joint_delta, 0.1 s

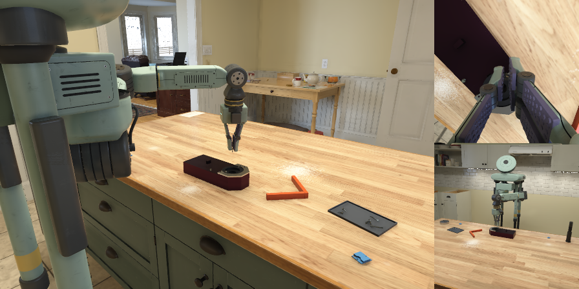R joints -60 103 89 95 84 89 -88, 764 126 883, 8 10 -99, 79 -61 0, 6. Torso joints 619. Base. Camera -4 -515 1222, 69 65 -32, 68 -73 -1

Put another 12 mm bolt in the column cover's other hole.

R482487501409451523518494 B500500500
